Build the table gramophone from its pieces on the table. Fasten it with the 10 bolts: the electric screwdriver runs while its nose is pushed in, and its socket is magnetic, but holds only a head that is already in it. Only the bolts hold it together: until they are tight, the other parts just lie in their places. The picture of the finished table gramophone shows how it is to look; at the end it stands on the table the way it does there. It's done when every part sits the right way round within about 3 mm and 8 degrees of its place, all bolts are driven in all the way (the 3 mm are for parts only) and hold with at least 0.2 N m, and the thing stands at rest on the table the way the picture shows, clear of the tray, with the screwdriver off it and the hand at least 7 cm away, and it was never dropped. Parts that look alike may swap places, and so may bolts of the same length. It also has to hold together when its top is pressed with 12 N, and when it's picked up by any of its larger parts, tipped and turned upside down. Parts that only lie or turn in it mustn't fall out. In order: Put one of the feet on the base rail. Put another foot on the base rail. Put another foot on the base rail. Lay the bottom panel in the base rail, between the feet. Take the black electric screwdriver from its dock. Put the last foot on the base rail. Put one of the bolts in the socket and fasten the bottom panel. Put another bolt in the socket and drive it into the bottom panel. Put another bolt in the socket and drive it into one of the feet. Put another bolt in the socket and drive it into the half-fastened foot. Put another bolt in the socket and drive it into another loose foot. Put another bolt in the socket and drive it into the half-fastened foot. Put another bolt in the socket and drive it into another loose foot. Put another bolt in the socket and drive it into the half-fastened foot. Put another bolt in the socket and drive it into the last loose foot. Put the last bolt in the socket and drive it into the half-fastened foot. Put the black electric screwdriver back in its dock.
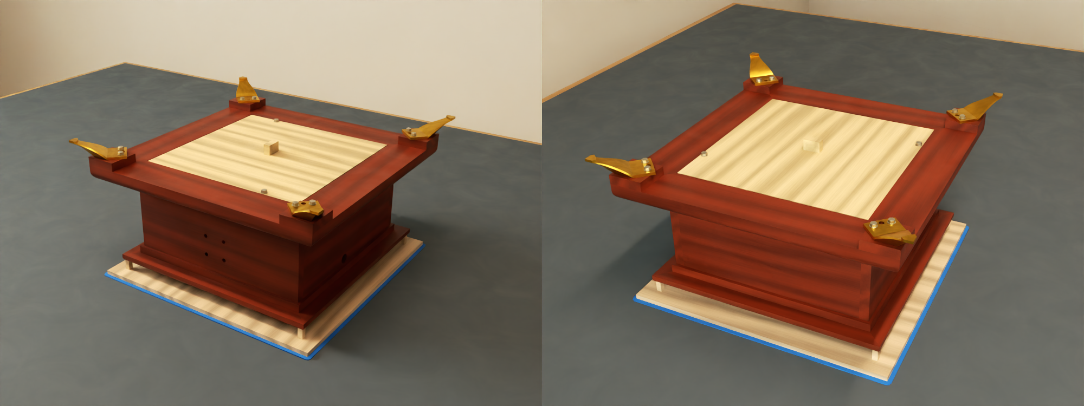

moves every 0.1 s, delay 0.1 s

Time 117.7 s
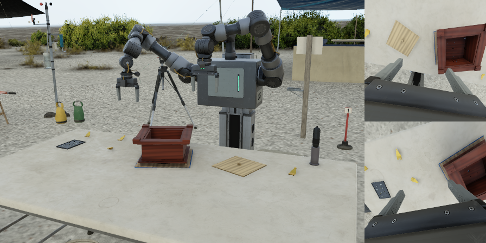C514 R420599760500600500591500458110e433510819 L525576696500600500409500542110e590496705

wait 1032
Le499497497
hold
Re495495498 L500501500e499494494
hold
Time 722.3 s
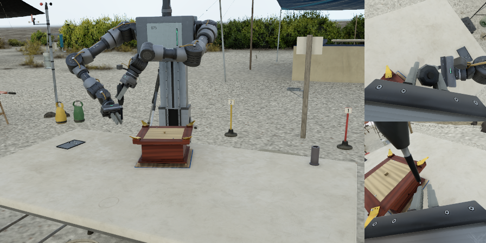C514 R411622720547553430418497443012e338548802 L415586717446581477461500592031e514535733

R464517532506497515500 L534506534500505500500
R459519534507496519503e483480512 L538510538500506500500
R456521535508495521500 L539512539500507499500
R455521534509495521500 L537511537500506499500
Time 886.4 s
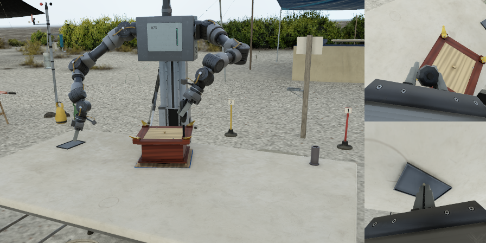C514 R334661777470595489539502408002e333557833 L494601679443581484474500596031e572534735

R523487481505459499500 L500506501
R525488480504458500500 L500506500
R526489480503457501500
R527489480501456502500e495490492
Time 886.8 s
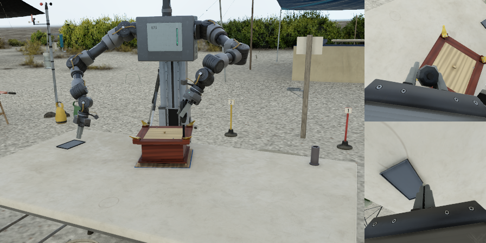C514 R343656770478596480583507444002e331554830 L494602679443581484474500596031e572534735

R526488480500456503500 L500505501
R527487480500456504500
R527487480499457505500
R527489481497457506500
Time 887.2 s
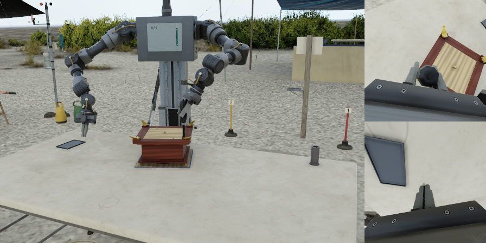C514 R354651762489595470599512500002e330550827 L494602679443581484474500596031e572534735

R526489482496457507500
R526488481495457508500 L500505501
R525487480494458509500e499493491
R526487480493458510500
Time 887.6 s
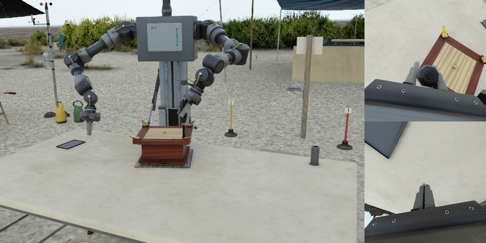C514 R364647754499592460581524554002e329549824 L493602679443581484474500596031e572534736

R526487480491458511500
R527488481490458512500
R526488481489459513500 L500505500
R526488481488461513500
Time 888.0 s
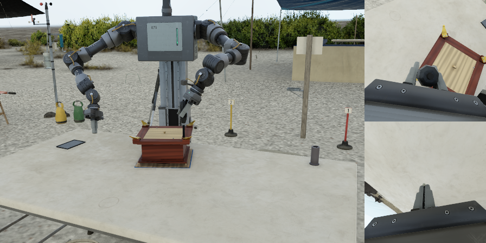C514 R374641746510587451535543583002e330548821 L494602679443581484474500596031e572534736

R526488481487461514500
R526487481486462515500 L500505501
R525487481485463516500e502498488
R525486482484463517500 L500505501
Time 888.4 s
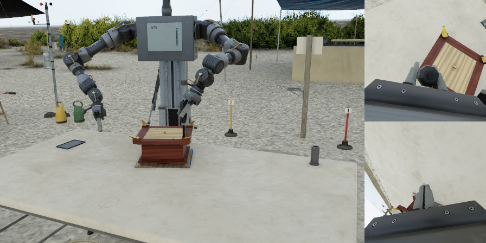C514 R384636739520580444480560578002e331548817 L494602679443581484474500596031e572534736

R526486481482463518500
R527485482481465518500
R527486481481466518500 L500505501
R526485481480467519500
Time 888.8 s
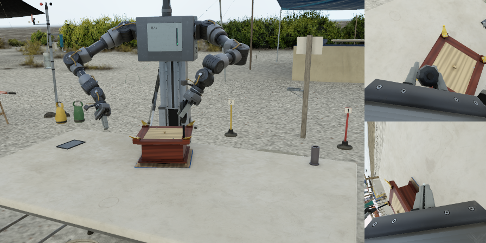C514 R394630731530572437434563540002e333548812 L494602679443581484474500596031e572535736

R526486481478468520500 L500506501
R525486481477469521500e507500485
R525486481477470521500
R525485481475471521500
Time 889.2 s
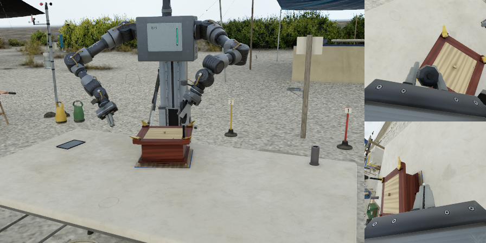C514 R404625724539562432411544489002e336548806 L494603679443581484474500596031e572535736

R525487482475472521500
R523488482476475521500 L500506501
R519490484480480517500
R514493489485486512500
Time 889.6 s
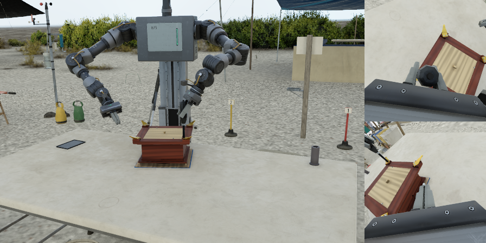C514 R414620717547552429414510450002e339549800 L494603679443581484474500596031e572535736

R508496493491492507500
R503498498496497503500
hold
R500501500500500500500
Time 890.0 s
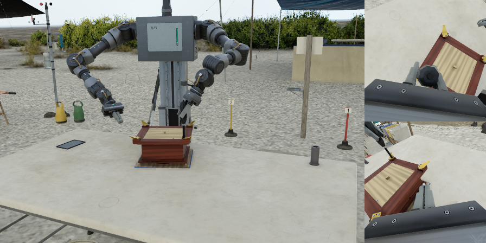C514 R415618716549550428418500443002e340550799 L494603679443581484474500596031e572535736

L500506500
hold
hold
hold
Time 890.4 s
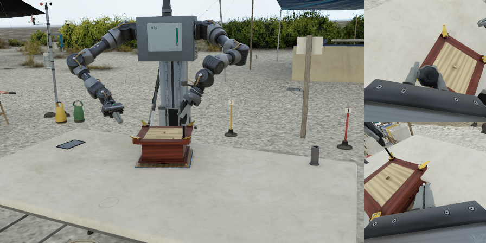C514 R416619716549550428418500443002e340550799 L494603679443581485474500597031e572535736

hold
hold
hold
hold
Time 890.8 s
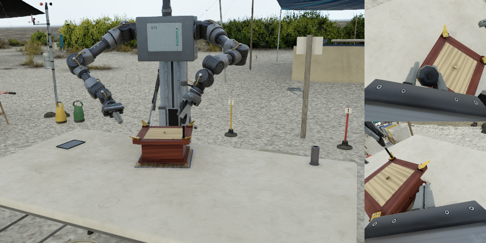C514 R415619716549550428418500443002e340550799 L493603679443581484473500596031e572535736

L500505501500501500500
hold
hold
L500505500
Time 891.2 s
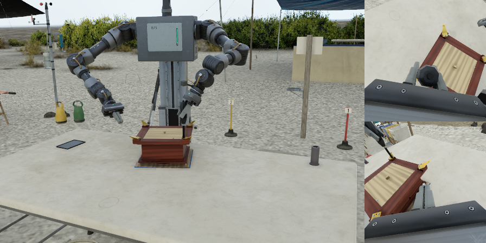C514 R415619716549550428418500443002e340550799 L493603679443581485474500597031e572535736

L500504500
L500501500
L500498501
L500495501
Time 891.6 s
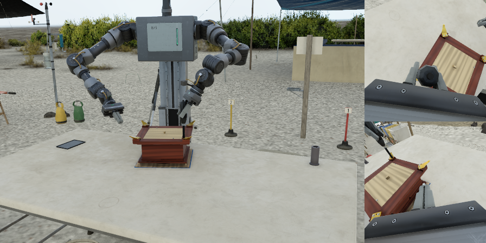C514 R415619715549550428418500443002e340550799 L493602679443581485474500597031e572534735

L500493501
L500490501
L500489501
L500493502
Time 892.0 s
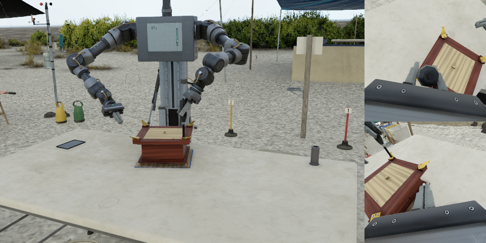C514 R416619715549550428418500443002e340550799 L493600679443581485474500597031e573533735

L500496501
hold
hold
hold
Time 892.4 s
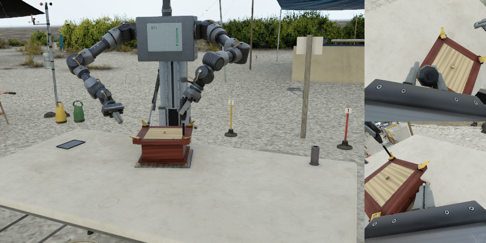C514 R415619715549550428418500443002e340550799 L493599679443581485474500597031e573533735

hold
hold
hold
hold
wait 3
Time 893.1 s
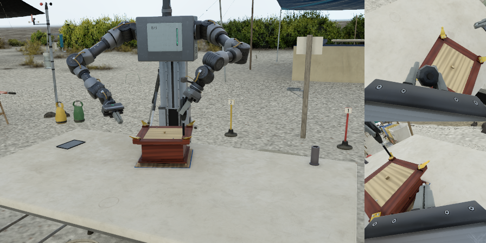C514 R416619715549550428418500443002e340550799 L493599679443581485474500597031e573533735

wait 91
L500495500
L500489500500499500500
L496479502500498500500
L489471505500497500500
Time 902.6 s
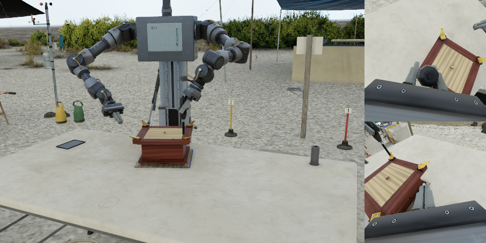C514 R416619715549550428418500443002e340550799 L493595679443581484473500596031e574531735

L478470509500496499500e495487494
L465476513500495499500
L456486518500494500500
L450492519500494500500
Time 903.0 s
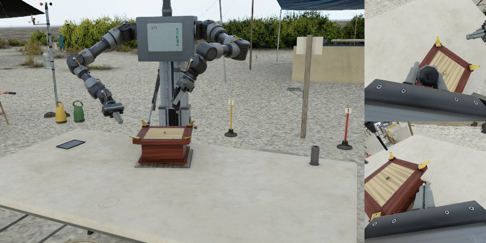C514 R416619715549550428418500443002e340550799 L481586684445581480467500594031e569529732

L449495520500494500500
L448494520500495500500
L448494521500495500500e460501491
L447494521500494500500
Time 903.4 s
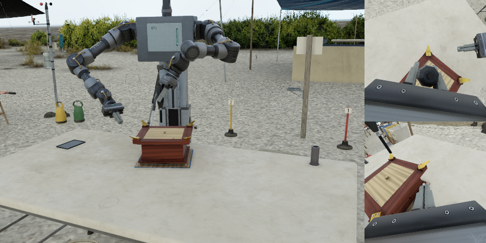C514 R416619715549550428418500443002e340550799 L461584692447581476459500591031e555531729

L446495522500494500500
L446495522500494500500
L448495521500494500500
L448494521500494501500e449496501
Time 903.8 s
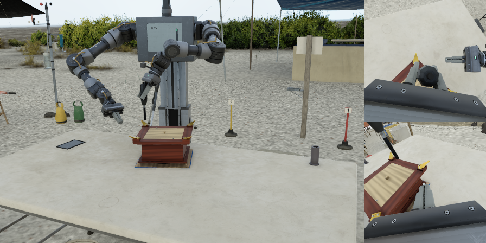C514 R415619715549550428418500443002e340550799 L439583701449581472452500588031e535531728

L450494521500494501500
L452495521499495500500
L457496518499496500500
L464497515500496500500
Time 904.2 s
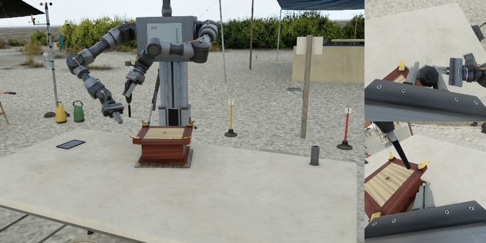C514 R415619715549550428418500443002e340550799 L420581709451581468446501584031e516529731

L474499511500497501500
L484503508500498501500
L492506505
L498506502
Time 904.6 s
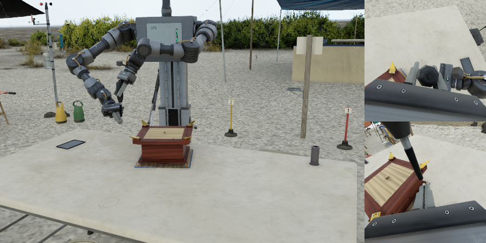C514 R415619715549550428418500443002e340550799 L412583712451581466443500582031e508530733

L500504500
hold
R500499501
hold
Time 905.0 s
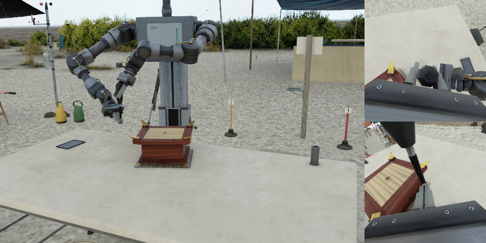C514 R415619715549550428418500443002e340550799 L412584712451581466443500582031e508531734

hold
hold
L501499501
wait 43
L500500501500499499500
L500502501500498499500
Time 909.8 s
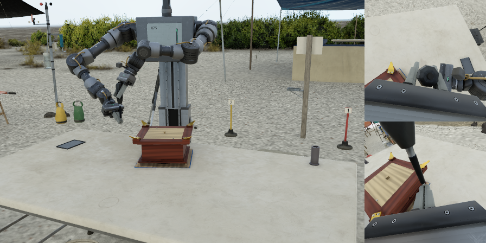C514 R415619715549550428418500443002e340550799 L412584712451581466443500582031e507531734

L500503501
L500504501
L500503501
L501502500
